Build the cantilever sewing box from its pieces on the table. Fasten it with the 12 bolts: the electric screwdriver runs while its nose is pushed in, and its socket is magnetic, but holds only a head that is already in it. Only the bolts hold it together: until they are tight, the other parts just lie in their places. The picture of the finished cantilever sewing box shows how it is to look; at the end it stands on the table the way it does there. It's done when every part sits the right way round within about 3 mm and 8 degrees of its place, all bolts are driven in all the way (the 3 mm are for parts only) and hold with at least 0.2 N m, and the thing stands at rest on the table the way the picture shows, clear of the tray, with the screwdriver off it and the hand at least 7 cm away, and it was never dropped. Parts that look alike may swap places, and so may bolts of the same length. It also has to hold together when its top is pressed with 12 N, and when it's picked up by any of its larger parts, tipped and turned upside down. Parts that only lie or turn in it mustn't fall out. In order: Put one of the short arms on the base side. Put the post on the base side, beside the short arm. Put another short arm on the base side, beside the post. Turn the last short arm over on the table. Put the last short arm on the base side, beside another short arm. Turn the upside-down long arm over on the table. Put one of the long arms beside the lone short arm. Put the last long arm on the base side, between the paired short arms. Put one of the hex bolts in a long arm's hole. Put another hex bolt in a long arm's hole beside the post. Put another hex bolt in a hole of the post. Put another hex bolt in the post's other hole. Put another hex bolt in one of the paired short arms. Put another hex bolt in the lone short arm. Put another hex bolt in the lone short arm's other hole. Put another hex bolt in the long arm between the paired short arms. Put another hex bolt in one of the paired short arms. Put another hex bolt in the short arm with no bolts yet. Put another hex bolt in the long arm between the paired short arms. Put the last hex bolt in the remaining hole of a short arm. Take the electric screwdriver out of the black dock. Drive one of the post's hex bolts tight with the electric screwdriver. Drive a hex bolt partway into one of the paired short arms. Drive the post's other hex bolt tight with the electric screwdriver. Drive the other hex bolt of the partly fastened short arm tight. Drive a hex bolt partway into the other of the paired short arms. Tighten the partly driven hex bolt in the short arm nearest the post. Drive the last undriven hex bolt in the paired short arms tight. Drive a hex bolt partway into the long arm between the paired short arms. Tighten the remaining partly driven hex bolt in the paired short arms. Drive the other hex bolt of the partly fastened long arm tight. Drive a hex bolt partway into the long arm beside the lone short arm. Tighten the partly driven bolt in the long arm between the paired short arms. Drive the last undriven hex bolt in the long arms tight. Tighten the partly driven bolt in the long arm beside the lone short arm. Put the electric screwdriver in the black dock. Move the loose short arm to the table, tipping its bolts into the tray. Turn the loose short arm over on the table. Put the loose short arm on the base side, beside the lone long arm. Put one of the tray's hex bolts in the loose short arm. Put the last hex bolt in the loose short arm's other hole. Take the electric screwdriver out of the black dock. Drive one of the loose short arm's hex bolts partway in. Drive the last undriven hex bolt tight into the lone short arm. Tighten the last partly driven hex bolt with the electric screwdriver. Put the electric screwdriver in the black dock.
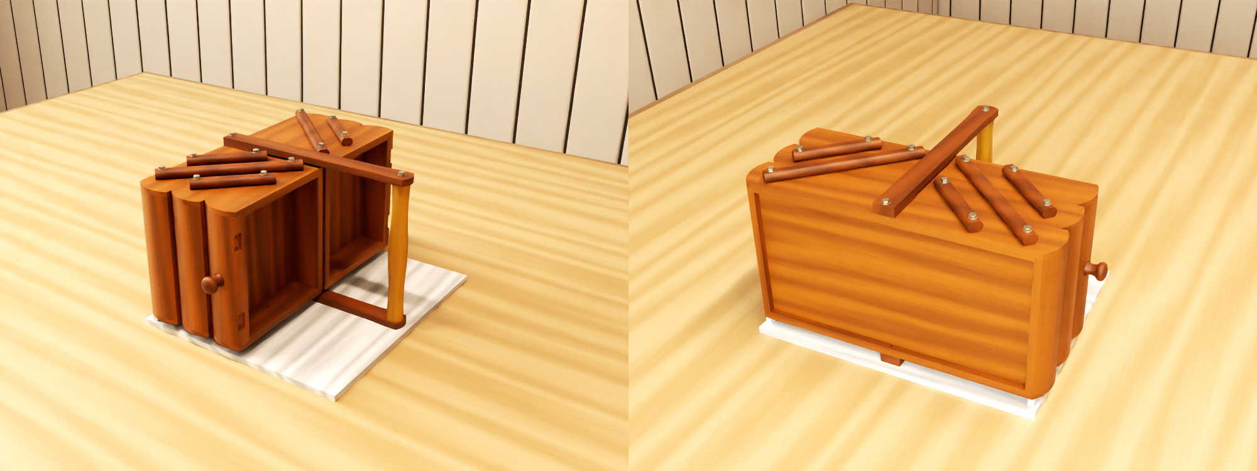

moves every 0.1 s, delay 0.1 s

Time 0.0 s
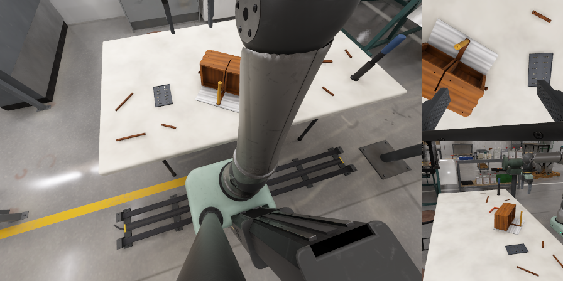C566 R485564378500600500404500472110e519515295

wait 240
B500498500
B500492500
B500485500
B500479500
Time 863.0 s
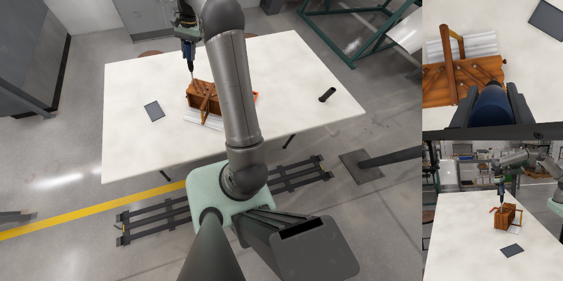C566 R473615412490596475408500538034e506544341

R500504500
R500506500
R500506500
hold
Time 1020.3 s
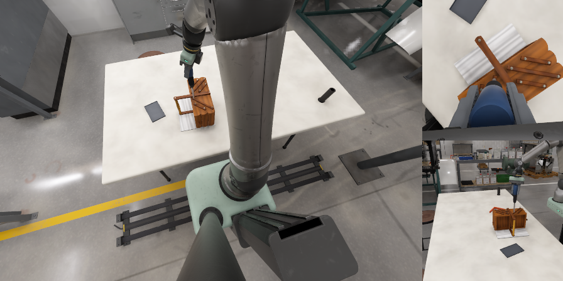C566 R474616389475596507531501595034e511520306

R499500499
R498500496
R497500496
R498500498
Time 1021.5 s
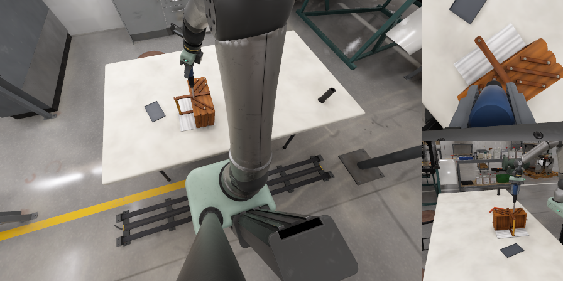C566 R473616389475596508531500595034e511520306

hold
hold
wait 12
R500501499
R500503499
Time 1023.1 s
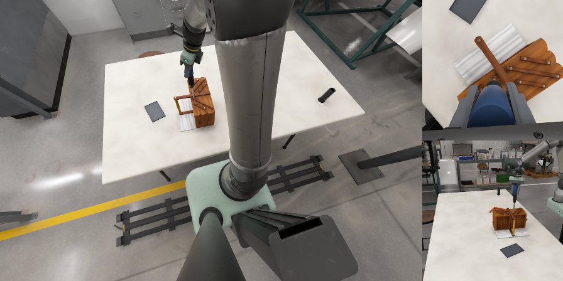C566 R473616389475596508531500595034e511520306

R500504500
R499504500
hold
R500504499
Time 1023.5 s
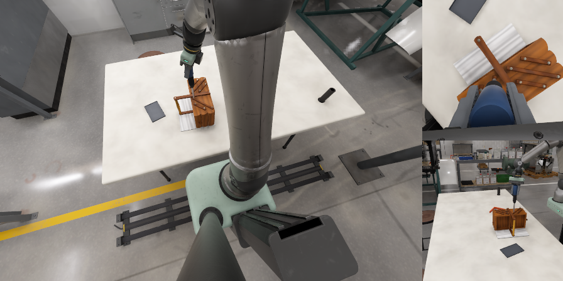C566 R473617389475597508531500595034e511520306

hold
hold
R500504500
hold
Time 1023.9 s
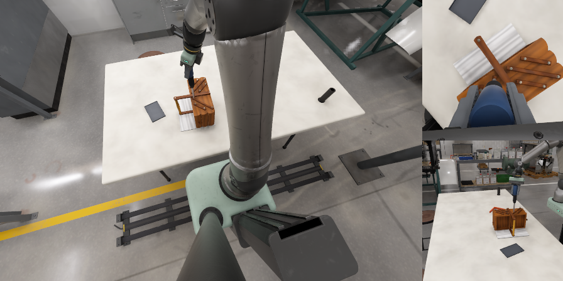C566 R473617389475596508531500595034e511520306

R499505500
hold
hold
R500504499
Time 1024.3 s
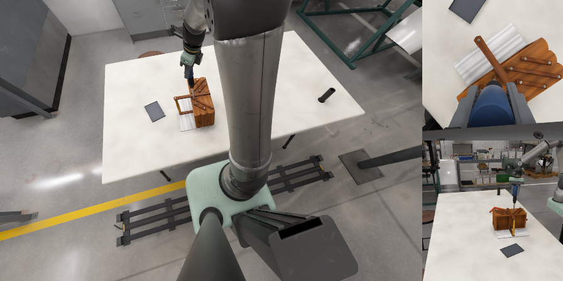C566 R473617389475597508531500595034e511520307

hold
hold
hold
hold
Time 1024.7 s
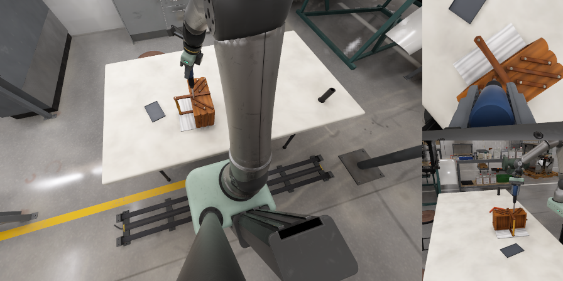C566 R473617389475596508531500595034e511520306

hold
hold
hold
hold
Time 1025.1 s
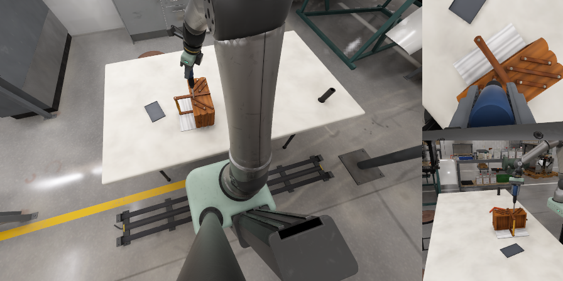C566 R473617389475596508531500595034e511520306

hold
hold
hold
hold
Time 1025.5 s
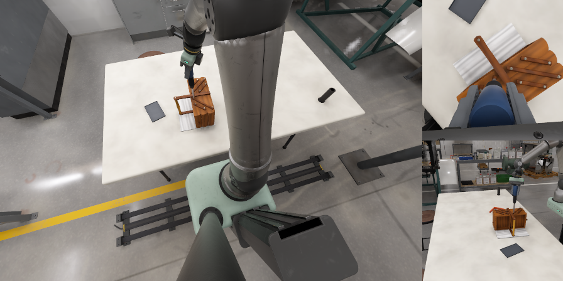C566 R473617389475596508531500595034e511520306

hold
hold
hold
hold
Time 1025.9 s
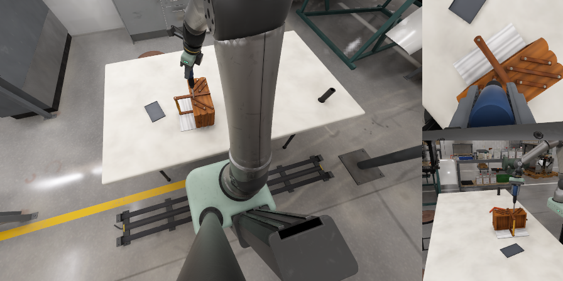C566 R473617389475596508531500595034e511520306

hold
hold
R500501500
R500496500
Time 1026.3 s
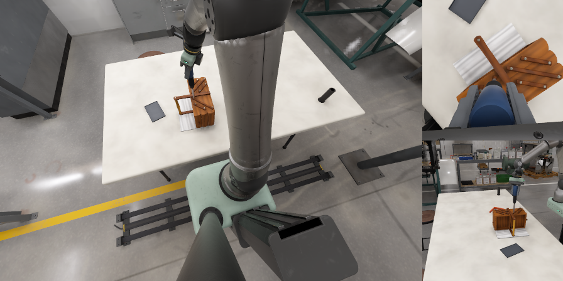C566 R473617389475596508531500595034e511520306

R500491499e501491501
R500490499
R500494500
hold
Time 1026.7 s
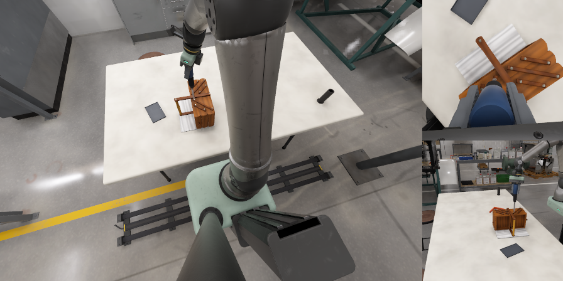C566 R473617389475597507531501595034e511520306

hold
hold
hold
hold
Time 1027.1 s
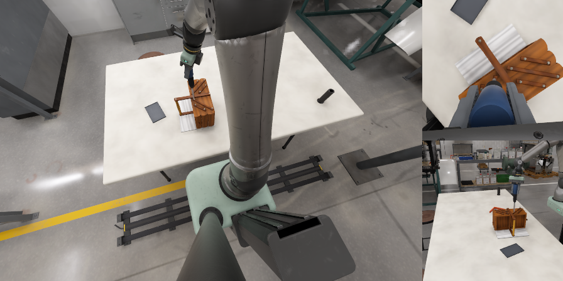C566 R473617389475597507531501595034e511520306

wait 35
R500497502
R500493505
R499492509
R498495512
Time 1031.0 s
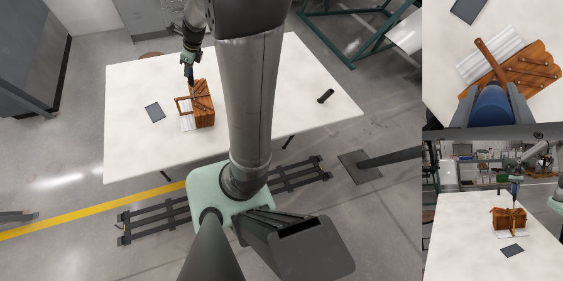C566 R473615392475597507531501595034e510521307

R498498513
R498500512
R499500510
R499500508
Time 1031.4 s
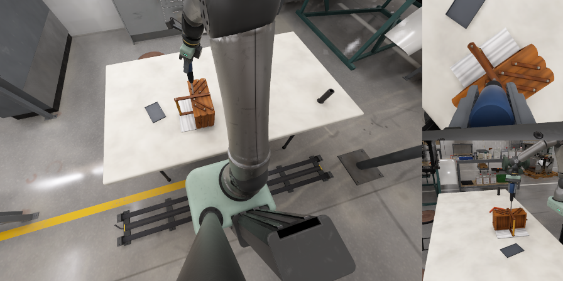C566 R472615396475597507531501595034e509523311

R500502506
R499503505
R499502503
R500502501
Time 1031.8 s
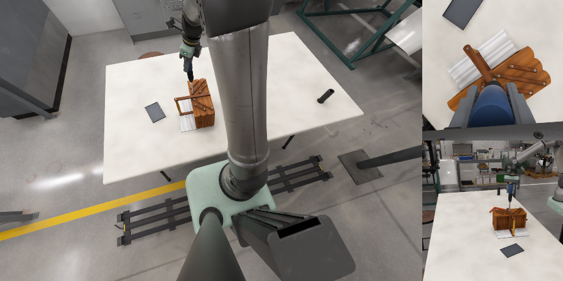C566 R472616398475597507531501595034e508524313

hold
R500501500
R499501500
hold
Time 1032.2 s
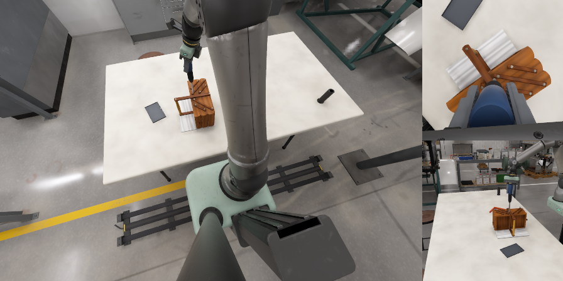C566 R472617398475597507531501595034e508524314

hold
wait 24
R500499501
R500499503
R499500504
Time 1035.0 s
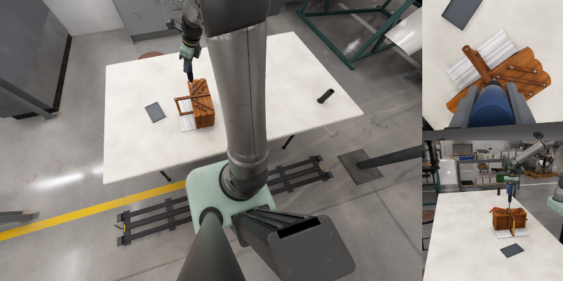C566 R472617399475597507531501595034e507524314

R499500504
R499499504
R499499504
R499500503
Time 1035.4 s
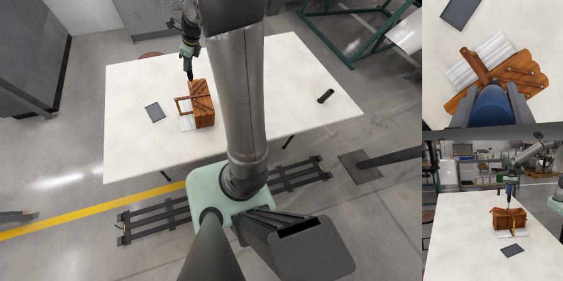C566 R471618401475597507531501595034e507525316

hold
R500499500
hold
hold
R500499500
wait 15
R500503500
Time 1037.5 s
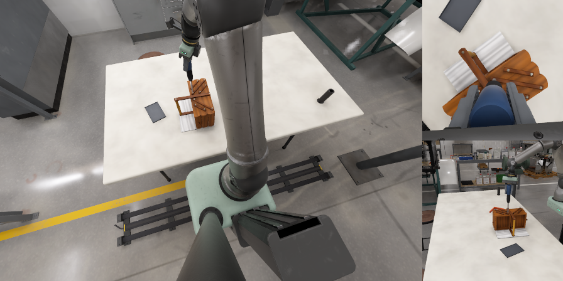C566 R471618401475597507531501595034e507526316

R500506500e500505500
R500506500
hold
hold
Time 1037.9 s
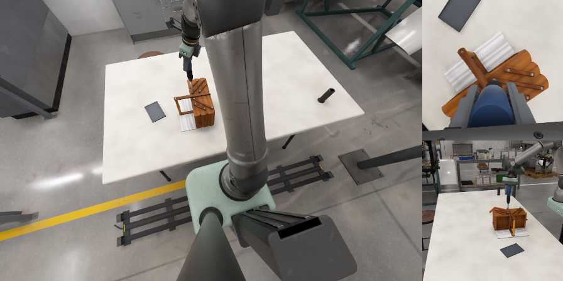C566 R471618402475596508531501595034e506526317

hold
hold
hold
hold
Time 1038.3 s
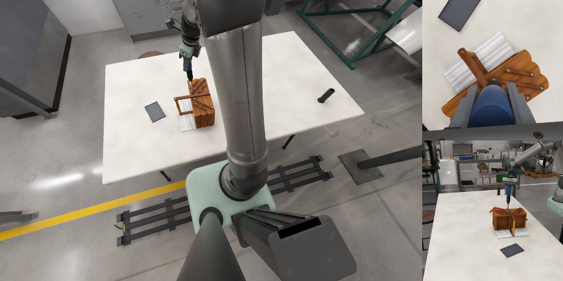C566 R471618402475596508531501595034e506526317

hold
hold
hold
hold
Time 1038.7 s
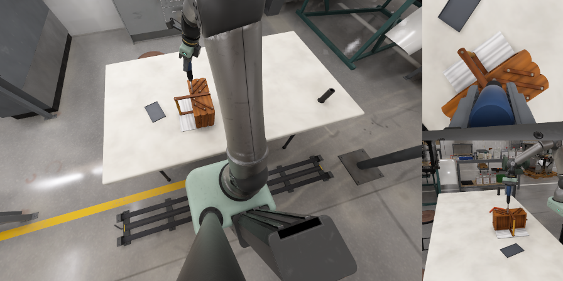C566 R471618402475596508531501595034e506526317

hold
hold
hold
hold
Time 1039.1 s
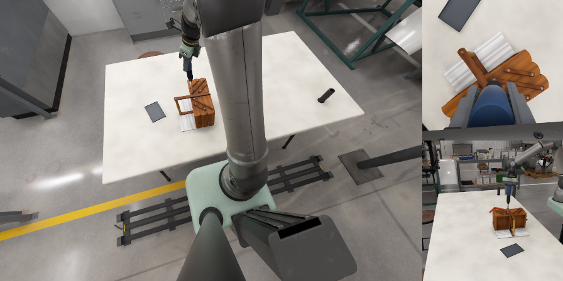C566 R471618402475596508531501595034e506526317

hold
hold
R500503500
R500504500
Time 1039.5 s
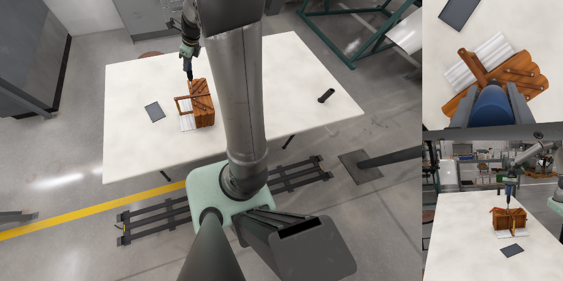C566 R471618402475596508531501595034e506526317

hold
R500504500
hold
R500504500
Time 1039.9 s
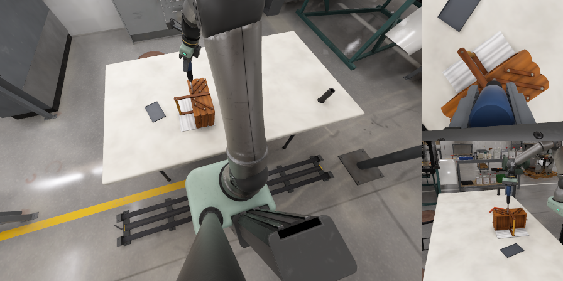C566 R471619402475596508531501595034e506526317

hold
R500504500
R500505500
hold
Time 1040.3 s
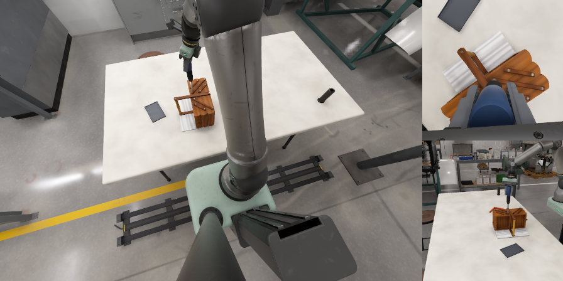C566 R471619402475596508531501595034e506526317

hold
hold
hold
R500504500
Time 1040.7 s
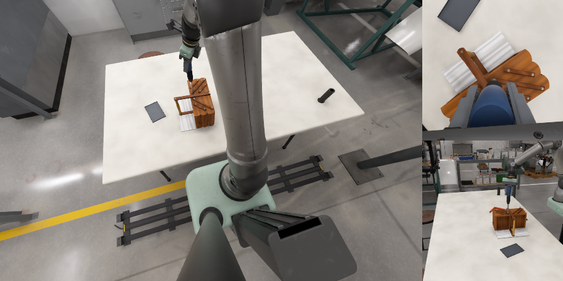C566 R471619402475596508531501595034e506526317

hold
R500505500
hold
hold
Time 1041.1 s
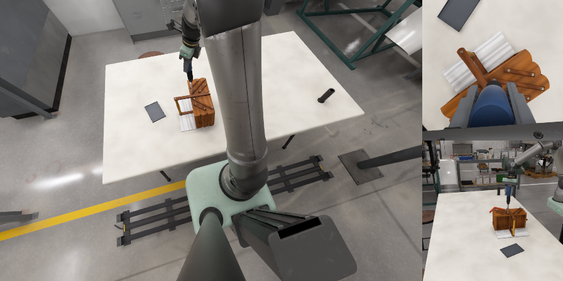C566 R471619402475596508531501595034e506526317

hold
hold
hold
hold
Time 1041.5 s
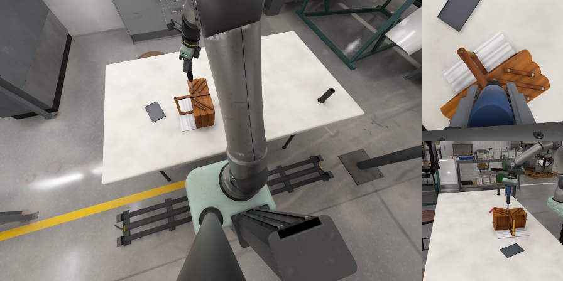C566 R471619402475596507530501595034e506526317

R500505500
hold
hold
hold
hold
R500505500
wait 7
R500506500
hold
hold
hold
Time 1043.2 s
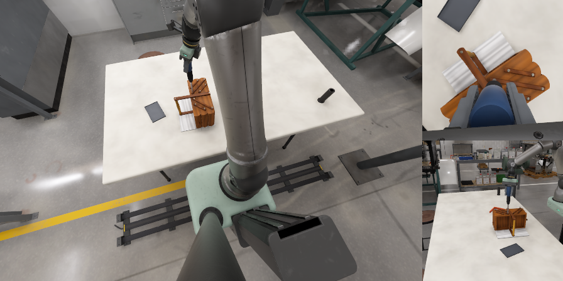C566 R471620402474596508531501595034e506526317

hold
hold
hold
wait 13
R499504499500498499500
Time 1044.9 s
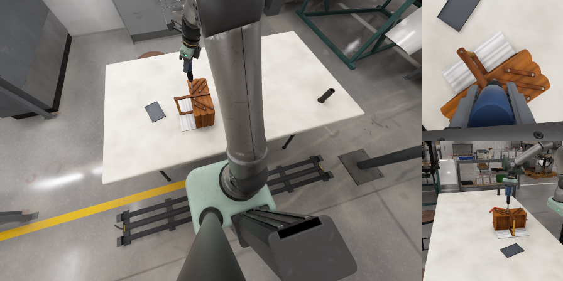C566 R471620402474596508531501595034e506526317

R499503499500496499500
R500501499500494500500
R500500499500492500500
R500500499500493500500
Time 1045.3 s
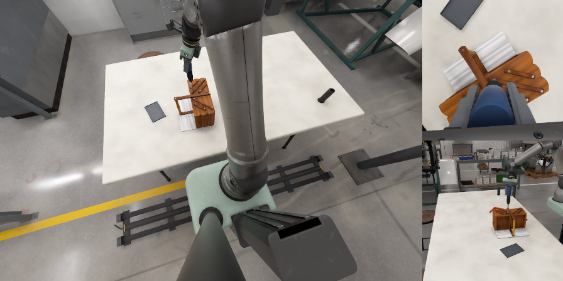C566 R471619401474596506523500597034e507526317

R499499500500496500500
R500498500
R500497500
R500496500
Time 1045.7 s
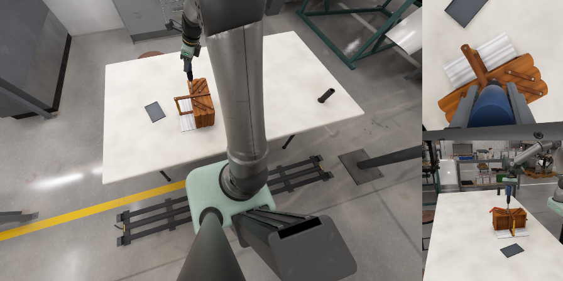C566 R471619401474596505519500598034e507526317

R500495500
hold
hold
hold
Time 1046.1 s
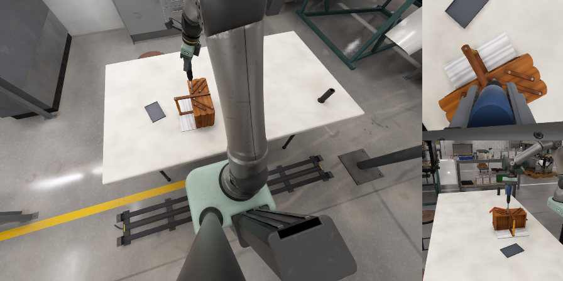C566 R471618401474596505519500598034e507526317

hold
hold
hold
hold
R500499500
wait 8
R500497500
R501492499
R505489496
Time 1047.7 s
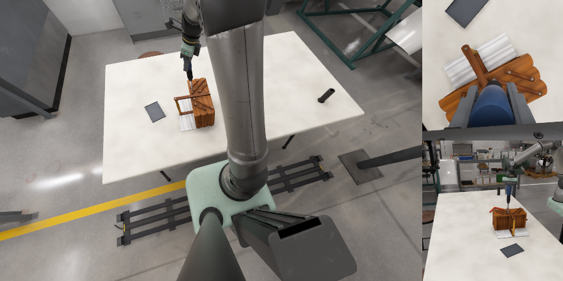C566 R471616401474596505519500598034e508526317

R513489489
R521492483
R527494476
R530497473
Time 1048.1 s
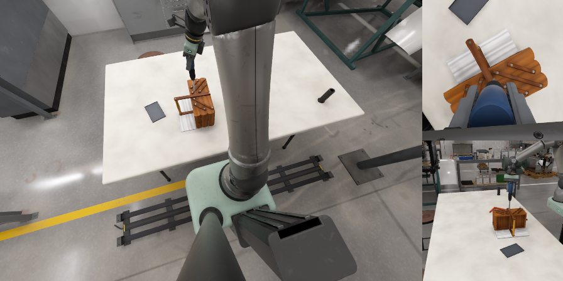C566 R477613395474596505519500598034e513521309

R530498474
R527499477
R523500480
R520500483
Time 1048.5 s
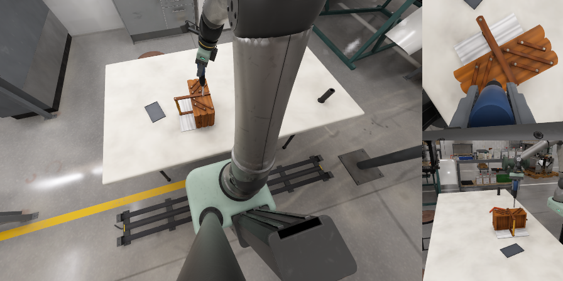C566 R491613384474596505519500598034e519517300

R517500486
R514500488
R511500490
R509500492
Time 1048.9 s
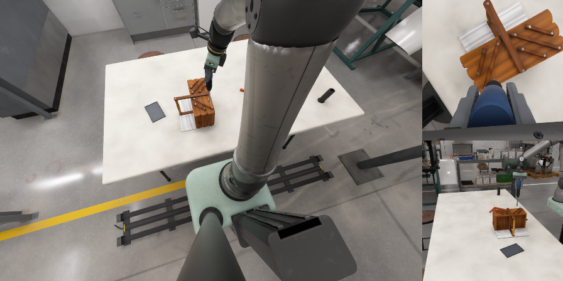C566 R497613378474596505519500598034e522515295

R508500493
R507500494
R506501495
R504502496
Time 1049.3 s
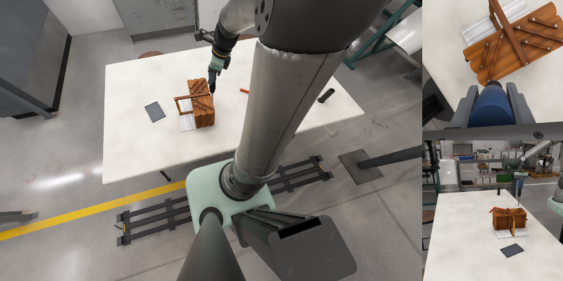C566 R500614376474596505519500598034e524515293

R503502497
R502502498
R501502499
hold
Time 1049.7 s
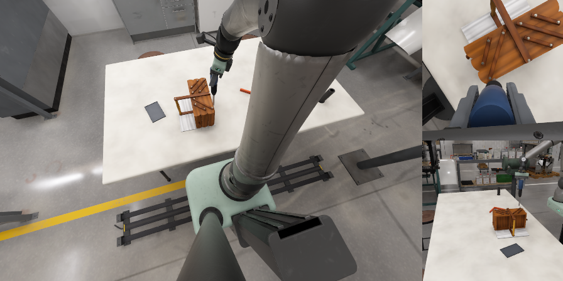C566 R501615375474596505519500598034e524515293

R500500500
hold
hold
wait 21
R499500498
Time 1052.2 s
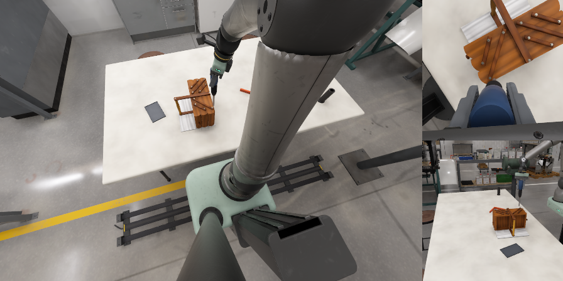C566 R501615375474596505519500598034e524515293

R498500497
R498500497
R498500497
R498499497
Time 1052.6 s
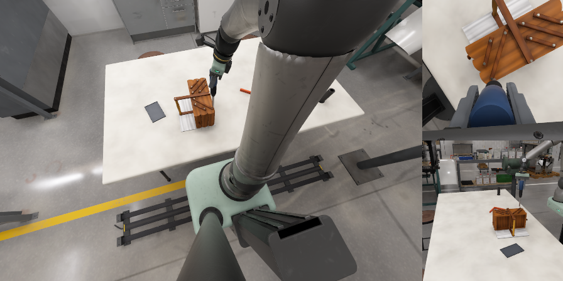C566 R500616373474596505519500598034e524515292

R498499497
R498499497
hold
R500499499
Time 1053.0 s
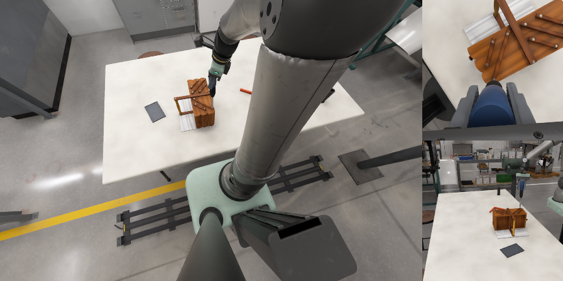C566 R499616372474596505519500598034e524514291

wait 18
R499499500
hold
hold
hold
hold
hold
hold
hold
hold
hold
hold
hold
hold
hold
hold
hold
hold
R501499500
hold
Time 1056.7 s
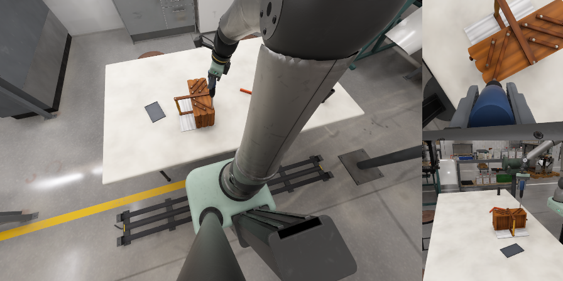C566 R499616372474596505519500598034e524514291

R501499500
hold
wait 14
R500501500e499504499
R500502500
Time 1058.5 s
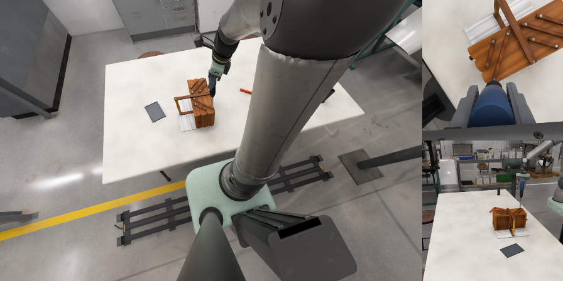C566 R500616372474596505519500598034e524514291

R500502500
hold
hold
hold
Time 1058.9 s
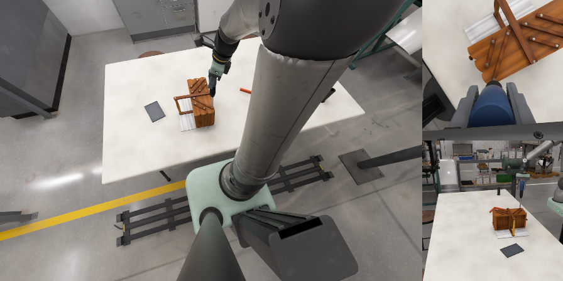C566 R500615372474596505519500598034e524514291

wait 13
R500499500
R500493500
R500489499500498500500
R500490499500493500500
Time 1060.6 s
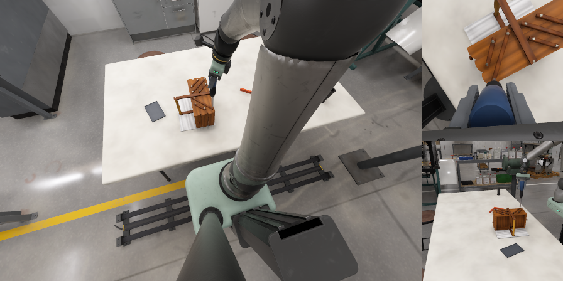C566 R500614372474596505519500598034e525514290

R501494500500488500500
R503496500500485499500
R504497500500485500500
R503498501500486500500
